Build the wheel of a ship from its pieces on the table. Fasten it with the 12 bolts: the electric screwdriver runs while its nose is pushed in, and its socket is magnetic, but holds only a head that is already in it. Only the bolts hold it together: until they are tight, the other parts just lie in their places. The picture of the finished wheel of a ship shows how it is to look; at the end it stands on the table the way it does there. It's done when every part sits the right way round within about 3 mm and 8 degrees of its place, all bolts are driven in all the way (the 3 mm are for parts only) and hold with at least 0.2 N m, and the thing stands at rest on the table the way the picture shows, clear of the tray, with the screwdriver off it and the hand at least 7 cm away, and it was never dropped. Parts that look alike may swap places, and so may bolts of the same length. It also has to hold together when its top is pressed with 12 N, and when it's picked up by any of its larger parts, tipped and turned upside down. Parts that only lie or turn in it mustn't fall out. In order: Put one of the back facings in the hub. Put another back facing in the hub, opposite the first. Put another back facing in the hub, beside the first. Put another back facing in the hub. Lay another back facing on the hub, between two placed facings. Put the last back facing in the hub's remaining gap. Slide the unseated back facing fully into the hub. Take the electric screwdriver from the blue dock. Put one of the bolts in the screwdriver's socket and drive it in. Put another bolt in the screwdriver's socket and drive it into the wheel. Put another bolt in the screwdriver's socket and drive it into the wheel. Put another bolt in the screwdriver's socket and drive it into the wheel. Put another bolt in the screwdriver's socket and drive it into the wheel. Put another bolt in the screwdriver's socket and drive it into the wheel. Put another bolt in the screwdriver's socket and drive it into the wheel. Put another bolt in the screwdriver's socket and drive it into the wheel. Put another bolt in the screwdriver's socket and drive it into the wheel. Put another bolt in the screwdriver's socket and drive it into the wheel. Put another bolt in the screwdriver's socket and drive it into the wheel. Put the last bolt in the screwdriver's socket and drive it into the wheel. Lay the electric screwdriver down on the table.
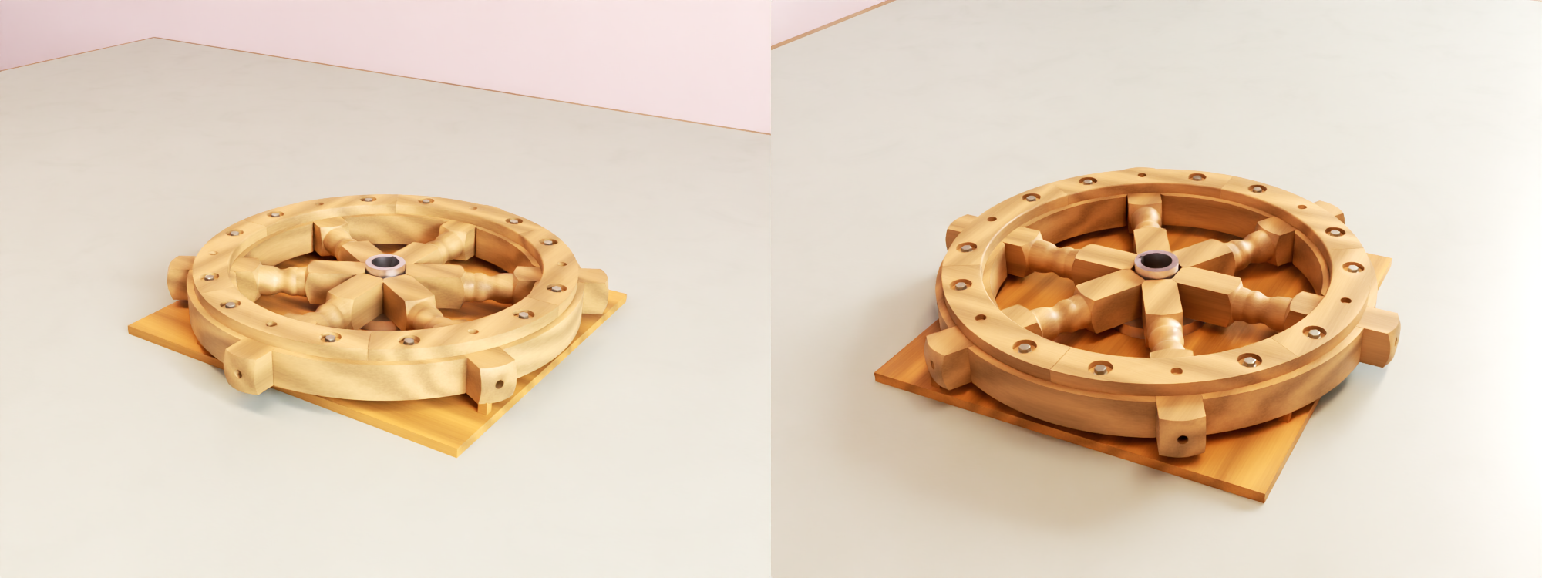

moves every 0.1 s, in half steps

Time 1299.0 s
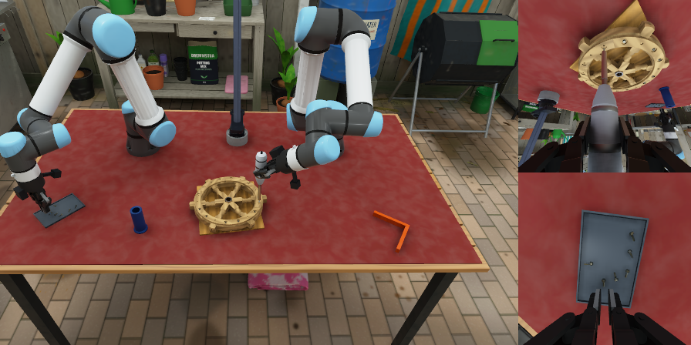C540 R318737472500600501583501444010 L507696486437565542444499417037

hold
hold
hold
hold
hold
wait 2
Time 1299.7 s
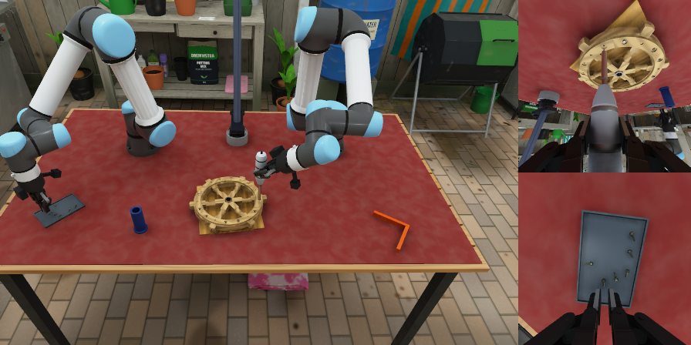C540 R318737472500600501583501444010 L507696486437565542444499417037

hold
hold
hold
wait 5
R500504500 L500500500
R497516499 L500504500
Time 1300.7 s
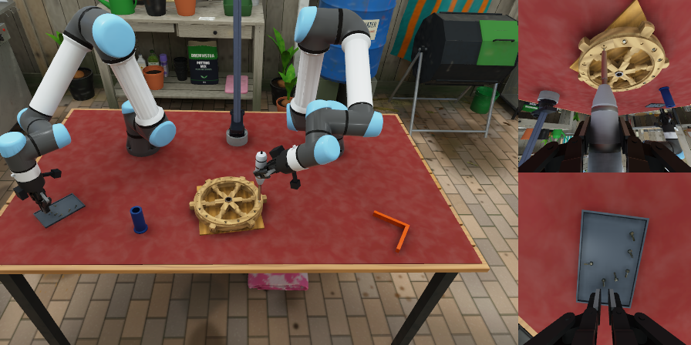C540 R318737472500600501583501444010 L507696486437565542444499417037

R497524499498498501500 L500508500
R500522500 L500508500
R500514500 L502506499
R500510500
R500506500 L502502499
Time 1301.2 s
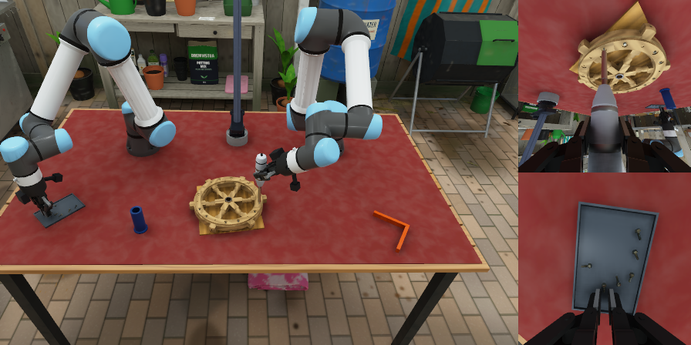C540 R317742472499600500583501445010 L507698486437565542444499417037

R500504500 L500502500
R500502500500500500503 L500502500
R500500500500500500503 L500502500
R500500500500500500495 L503504501
L503506501
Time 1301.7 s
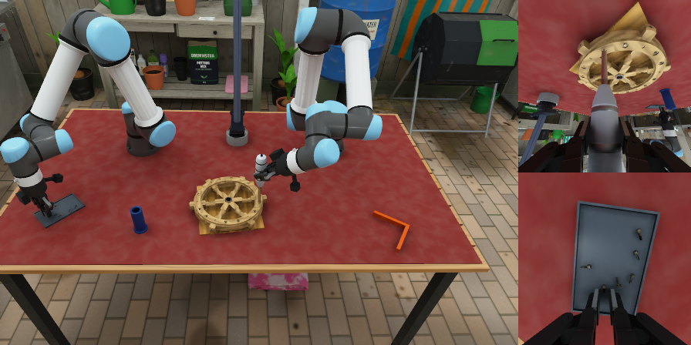C540 R318742472499600500583501445010 L507699486437565542444499417037

L500506500
hold
L500502500
R501500502
R502500506
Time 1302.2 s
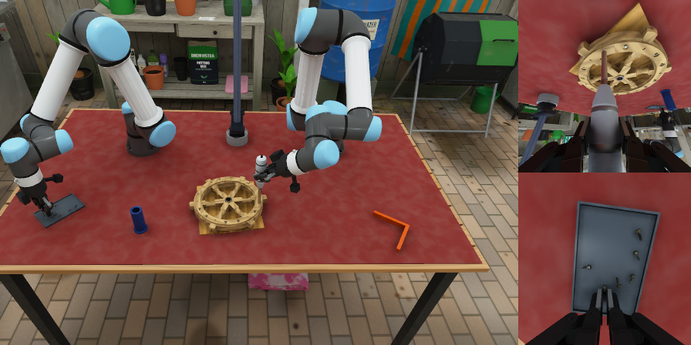C540 R318742472499600500583501445005 L507700486437565542444499417037

hold
hold
hold
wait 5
R500500500500500500495 L500500500
L500504500
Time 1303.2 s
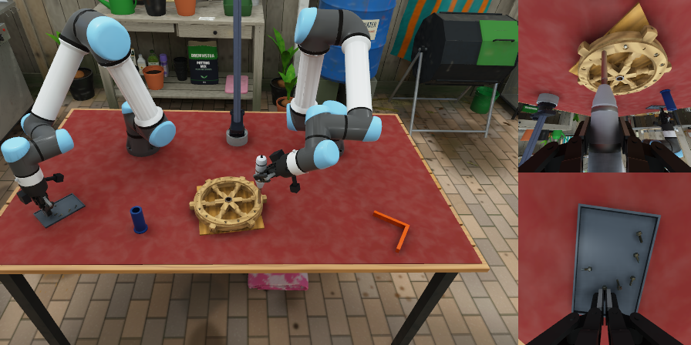C540 R318742472499600500583501445002 L507700486437565542444499417037

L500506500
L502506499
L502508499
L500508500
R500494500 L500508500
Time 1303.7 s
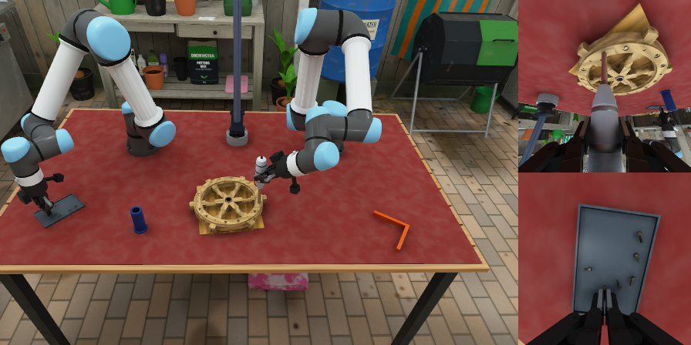C540 R318742472499600500583500445002 L507701486436565542444499417037

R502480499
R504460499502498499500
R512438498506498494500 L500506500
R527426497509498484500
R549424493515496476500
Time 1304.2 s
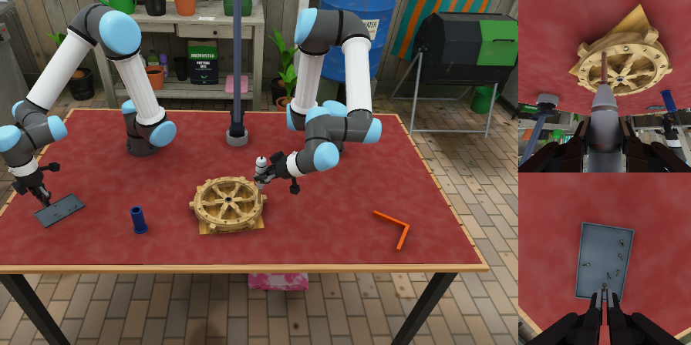C540 R322728472506600504584497446005 L507701486436565542444499417037

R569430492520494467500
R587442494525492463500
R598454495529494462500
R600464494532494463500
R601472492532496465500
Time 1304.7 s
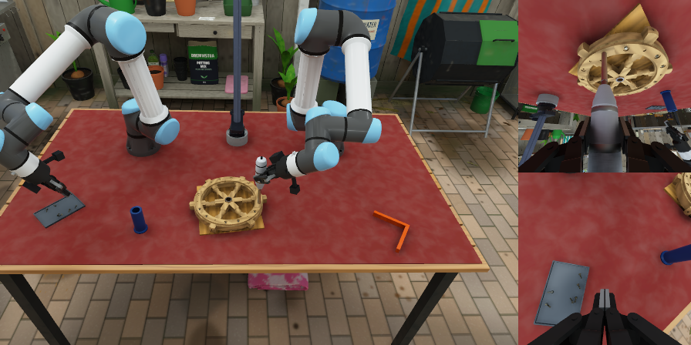C540 R346714470534590529584484449000 L507701486437565542444499417037

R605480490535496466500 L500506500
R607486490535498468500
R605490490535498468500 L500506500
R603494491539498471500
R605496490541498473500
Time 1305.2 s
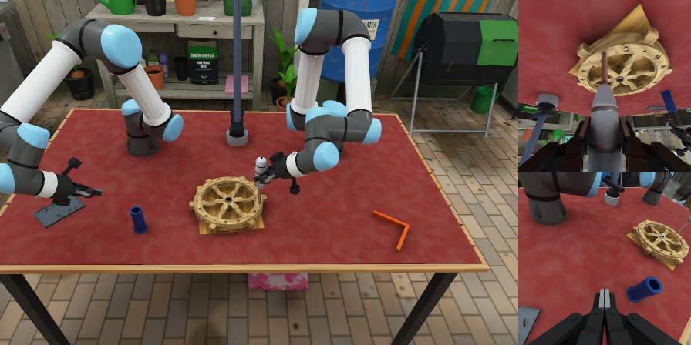C540 R375711468553564556581481445000 L507701486437565542444499417037

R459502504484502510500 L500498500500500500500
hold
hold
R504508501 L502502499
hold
